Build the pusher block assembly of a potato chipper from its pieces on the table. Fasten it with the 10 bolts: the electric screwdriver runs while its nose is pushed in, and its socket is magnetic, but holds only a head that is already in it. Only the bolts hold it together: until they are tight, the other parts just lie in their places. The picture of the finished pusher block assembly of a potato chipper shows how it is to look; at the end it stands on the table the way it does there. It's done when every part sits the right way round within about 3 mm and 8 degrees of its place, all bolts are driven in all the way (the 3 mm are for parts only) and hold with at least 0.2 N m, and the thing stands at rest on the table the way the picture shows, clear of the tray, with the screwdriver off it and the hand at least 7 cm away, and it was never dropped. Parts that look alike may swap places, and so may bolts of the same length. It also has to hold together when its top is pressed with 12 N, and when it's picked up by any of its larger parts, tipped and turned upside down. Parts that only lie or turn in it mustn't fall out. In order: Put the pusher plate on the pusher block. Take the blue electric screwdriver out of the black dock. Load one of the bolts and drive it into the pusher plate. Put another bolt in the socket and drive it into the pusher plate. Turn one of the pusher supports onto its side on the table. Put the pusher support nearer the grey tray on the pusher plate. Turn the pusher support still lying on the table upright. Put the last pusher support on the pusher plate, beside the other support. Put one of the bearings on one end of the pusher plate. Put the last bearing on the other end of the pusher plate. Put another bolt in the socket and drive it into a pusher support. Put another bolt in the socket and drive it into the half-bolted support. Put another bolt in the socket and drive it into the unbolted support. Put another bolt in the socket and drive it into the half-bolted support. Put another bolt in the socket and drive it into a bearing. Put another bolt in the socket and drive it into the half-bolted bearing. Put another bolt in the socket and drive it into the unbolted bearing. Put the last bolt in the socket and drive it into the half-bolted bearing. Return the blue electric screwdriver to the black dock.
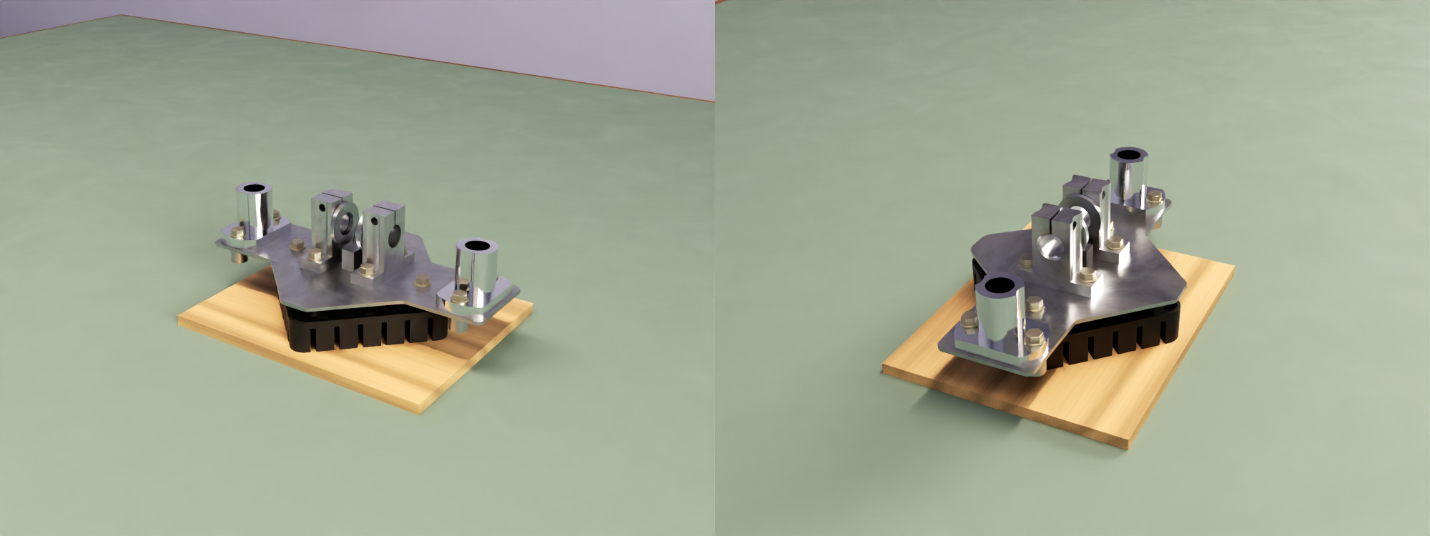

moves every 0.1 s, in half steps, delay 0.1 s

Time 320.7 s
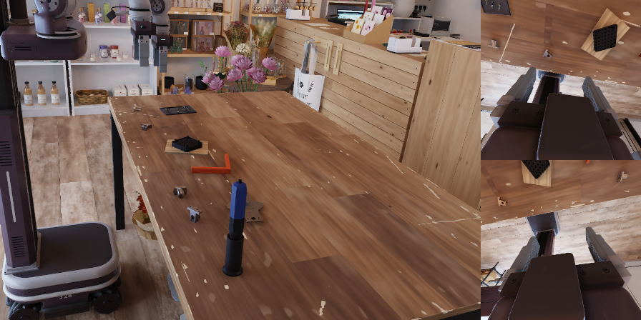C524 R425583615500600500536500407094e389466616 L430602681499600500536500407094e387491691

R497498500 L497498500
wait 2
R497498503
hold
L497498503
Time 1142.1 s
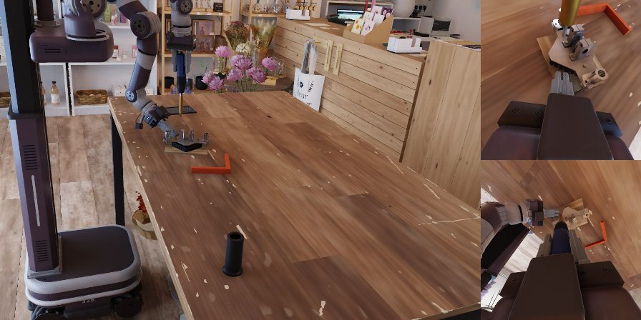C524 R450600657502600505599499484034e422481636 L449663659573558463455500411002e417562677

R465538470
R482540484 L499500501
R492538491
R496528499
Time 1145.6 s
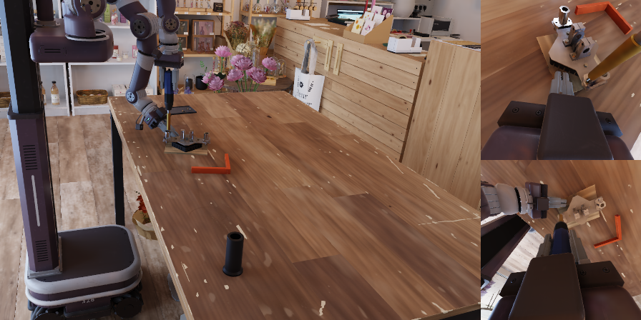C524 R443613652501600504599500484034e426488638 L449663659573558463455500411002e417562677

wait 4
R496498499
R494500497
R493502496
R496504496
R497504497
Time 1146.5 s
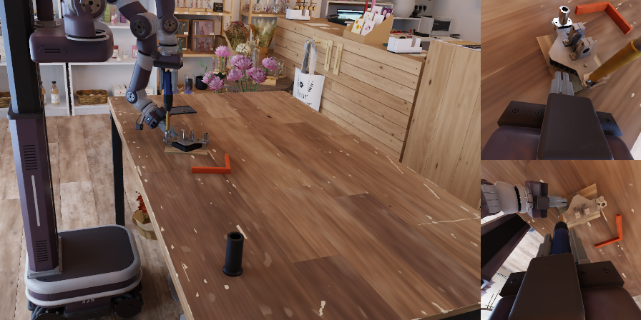C524 R443614651501600504599500484034e426489638 L449663659573558463455500411002e417562677

R496506499
R496506499
R496504499
R496502499500500500500
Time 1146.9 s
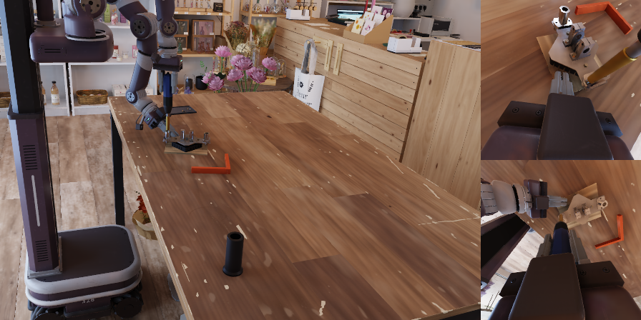C524 R442616651501600504599500484034e426491638 L450663659573558463455500411002e417562677

R497500500
R497502500
R497504500
R496502501
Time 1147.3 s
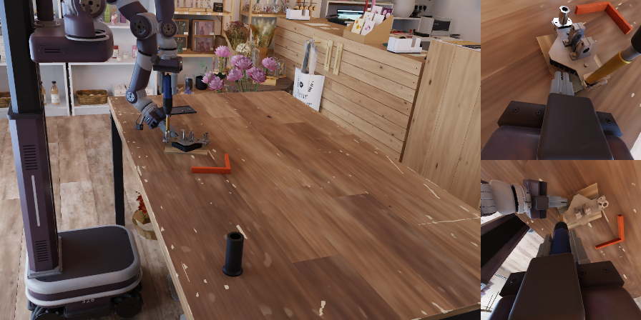C524 R442617651501600504599500484034e427492639 L449663659573558463455500411002e417562677

R496504499
hold
hold
hold
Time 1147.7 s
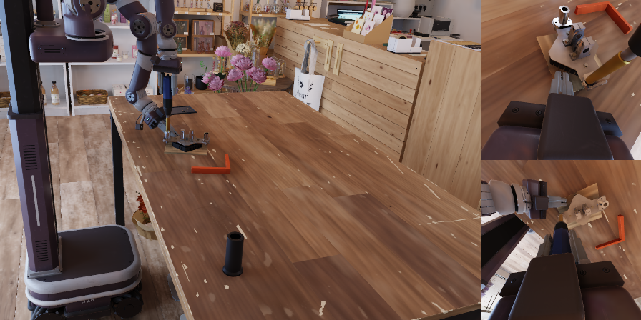C524 R442617650501600505599499484034e427492638 L449663659573558463455500411002e417562677

hold
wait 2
R494504500 L497500497
R494506500
R496508501 L497502500
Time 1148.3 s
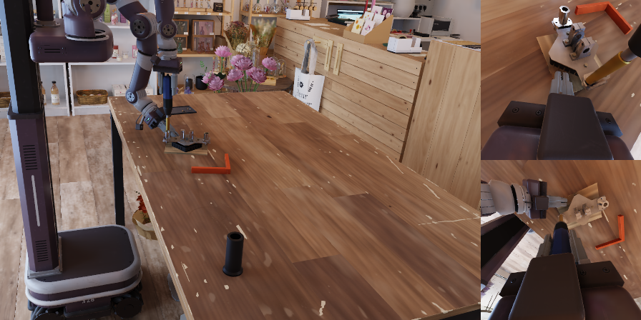C524 R442617651502600504599499484034e427493639 L449663659573558463455500411002e416562677

R497508500
hold
R496508501
hold
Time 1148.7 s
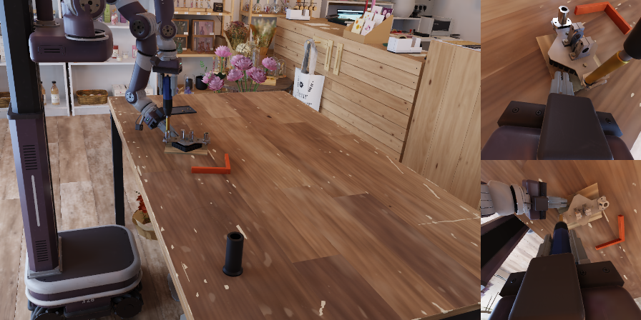C524 R442618651502600504599499484034e427493639 L449663659573557463455500411002e416562677

R497508500
hold
R497508500
R497508500
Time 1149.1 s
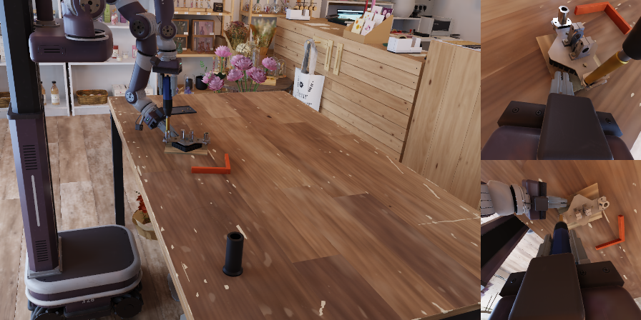C524 R442618651502600504599499484034e427493639 L449663659573557463455500411002e416562677

hold
hold
R499506501
hold
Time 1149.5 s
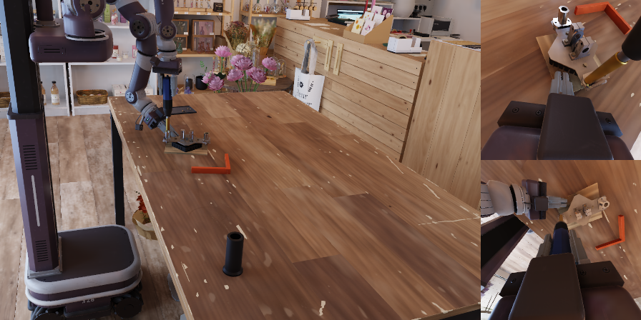C524 R442618651502600504599499484034e427493639 L449663659573557463455500411002e416562677

R497506500
hold
hold
R496506501
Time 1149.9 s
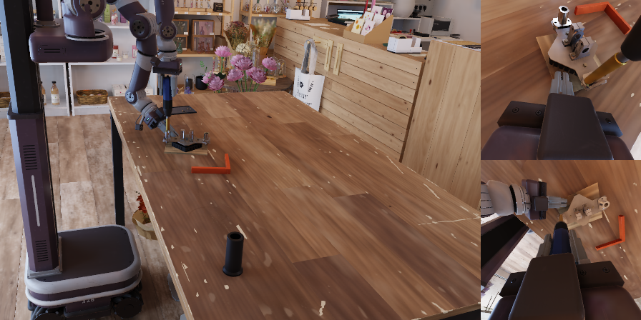C524 R442618651502600504599499484034e427494639 L449663659573557463455500411002e416562677

hold
hold
R499506501
hold
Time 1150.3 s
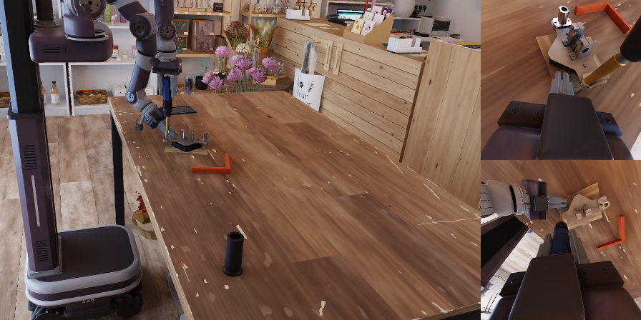C524 R442619651502600504599499484034e427494639 L449663659573557463455500411002e416562677

R497506500
R496506501
hold
R497506500
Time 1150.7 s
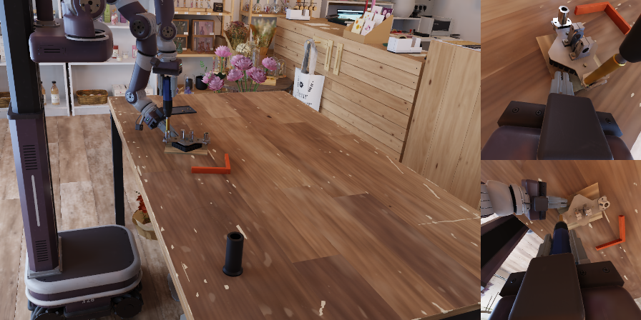C524 R442619651502600504599499484034e427494639 L449663659573557463455500411002e416562677

hold
R497506500
hold
R496506501
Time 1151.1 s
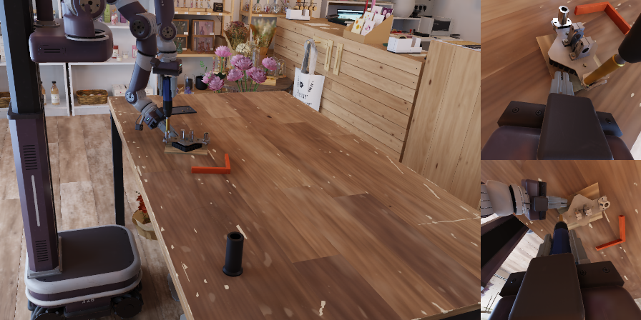C524 R442619651502600504599499484034e427494639 L449663659573557463455500411002e416562677

hold
R497506500
R497508500
hold
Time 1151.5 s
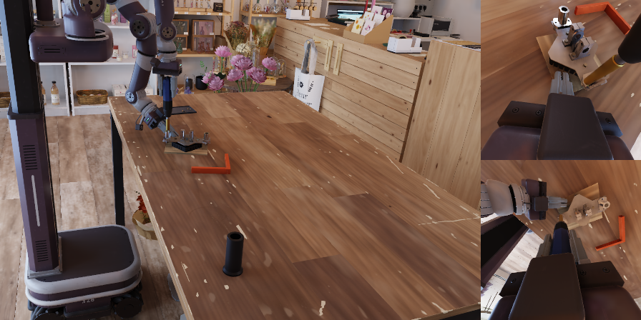C524 R442619651502600504599499484035e427494639 L449663659573557463455500411002e416562677

hold
hold
hold
hold
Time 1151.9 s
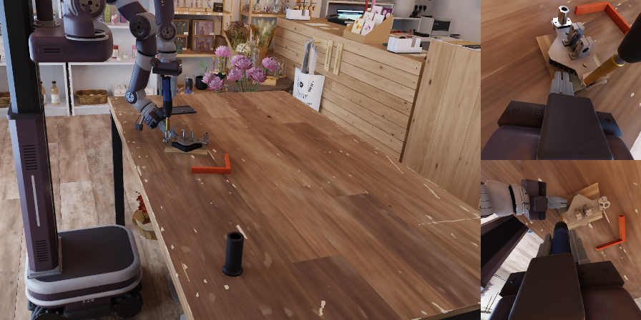C524 R442619651502600504599499484035e427494639 L449663659573557463455500411002e416562677

hold
R497506500
R497500500
R497494500
R497488500
R496484499
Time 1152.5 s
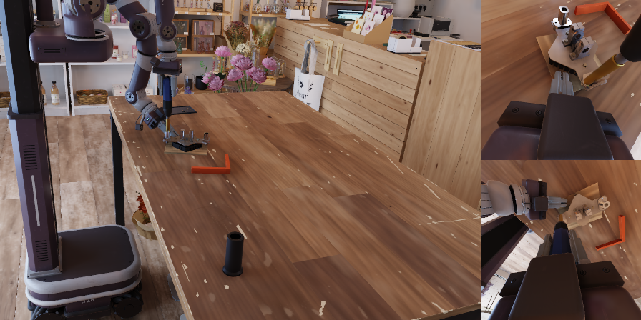C524 R442618651502600504599499484035e427493639 L449663659573557463455500411002e416562677

R496482499
R496484499
hold
hold
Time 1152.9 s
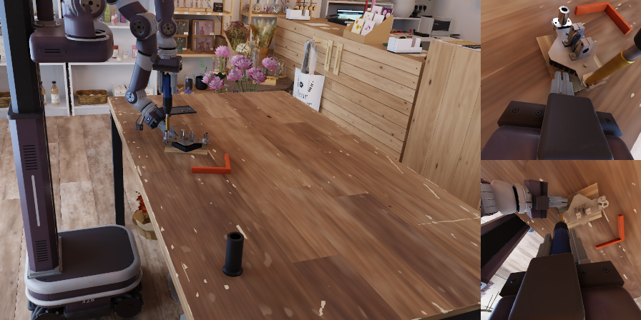C524 R442616650501600505599500484035e426491638 L449663659573557463455500411002e416562677

hold
hold
hold
hold
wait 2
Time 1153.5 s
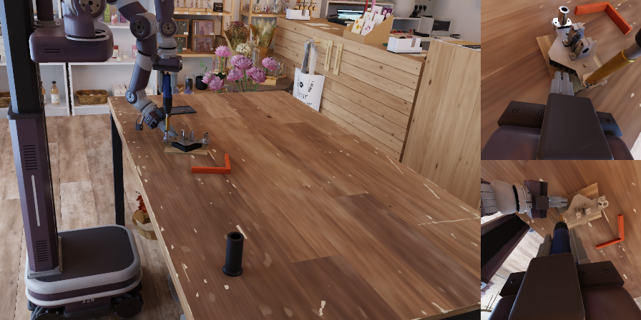C524 R442616650501600505599500484035e426491638 L449663659573557463455500411002e416562677

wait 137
R497496500
R499492501 L496494501
R500486500 L494480503
R500472503 L493468507499498501500
R499458504 L491462514497494503507
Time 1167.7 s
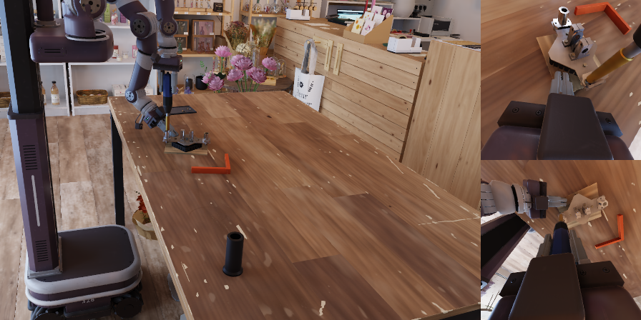C524 R442614650501600504599500484035e426489638 L449661660573558463455500411002e417559677

R506450511 L490466530489482508500
R516450521 L491472551477466517500
R530454535 L494478568470454524500
R545460545 L494484579465444527500
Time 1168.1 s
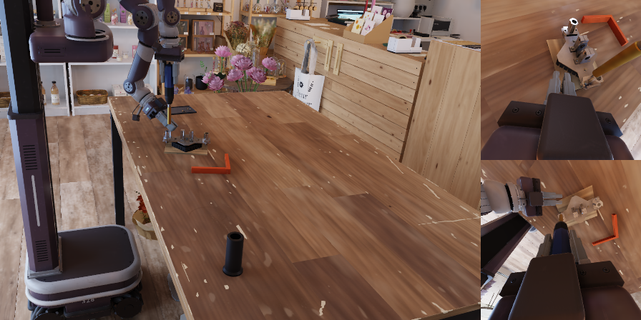C524 R445604653501600504599500484035e423482637 L447654668573561470472486405009e420551683

R554466551 L496490583463440525500
R556466554 L496490586463436525500
R556462554 L497492585463436523500
R558460552 L498492583465436521500
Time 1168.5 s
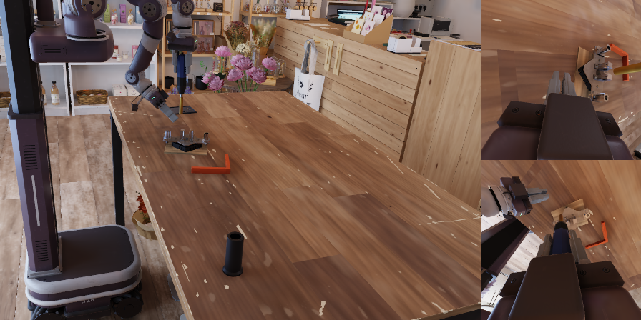C524 R457598664500600503599500484035e425482640 L446652685571569484519460411009e422546694

R561460552 L497494582465434518500
R559466551 L494496582466434517500
R556470548 L496494581465432515500
R547474541 L497492579466432514500
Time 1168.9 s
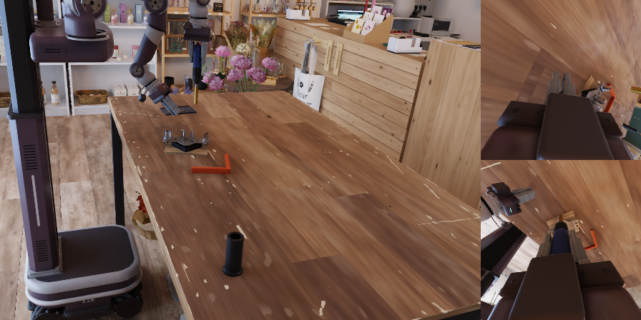C524 R470590675500600503599500484035e429485644 L445651703565576498562445444009e423540706

R534480528 L497490579467434513500
R521484518 L494492579469432511500
R511488511 L493494578469432508500
R504490507 L491492576470430507500
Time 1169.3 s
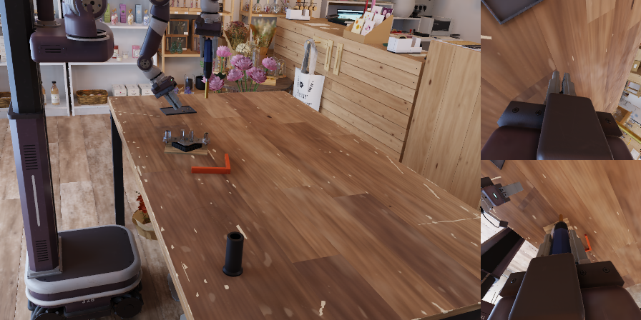C524 R477587681501600504599500484035e431487646 L445650720556582509583444495009e422534718

R500494503 L493492575470432507500
R501494501 L491494574470430507500
R500494500 L493494575472428506500
L494492576473430504500
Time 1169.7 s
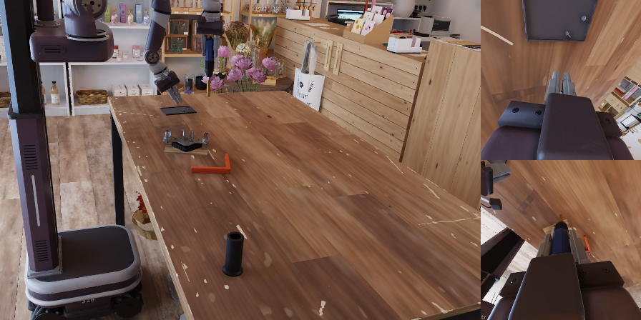C524 R478586682501600504599500484035e432488646 L443649736546587517573452549009e419529728

L494492576473430501500
L491494574476432501500
L490498558482442501500
L493498541487458501500
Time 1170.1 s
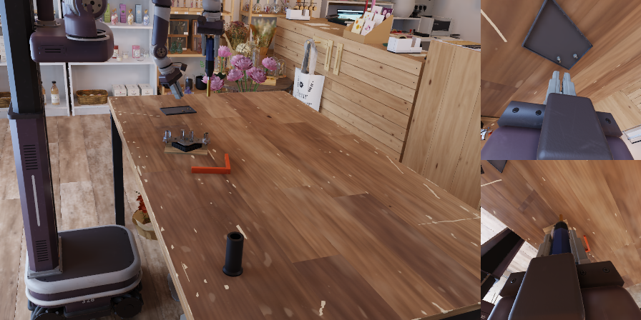C524 R477586682501600504599500484035e432488646 L442648751535591520539466586009e416526738

L491504520486478514500
L490512504480492531500
L489518491473498544500e518510510
R499496499 L486518489470500547500
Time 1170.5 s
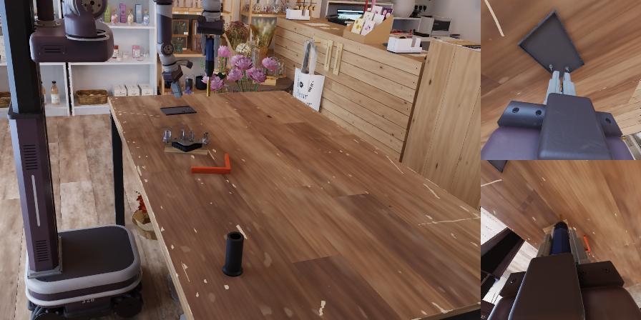C524 R477586682501600504599499484035e432487647 L440651755518598512529483594009e416527740

L489514491473500532500
L493510493479498507500
L501506490482496484500
L503506492482494473500
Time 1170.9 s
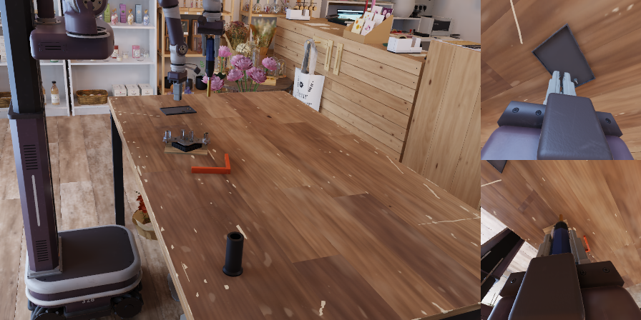C524 R478586682501600504599500484035e432487647 L439654753503600493530506595009e416531744

L504504496482492467500
L507504499492492463500
L507508501504494462500
L501512501510498473500
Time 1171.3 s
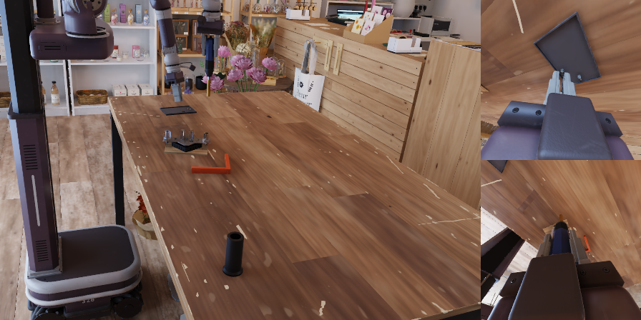C524 R477586682501600504599500484035e432487647 L441655752527595485526508596009e405536745

L497512500507500487500
L497510500504500496500
hold
hold
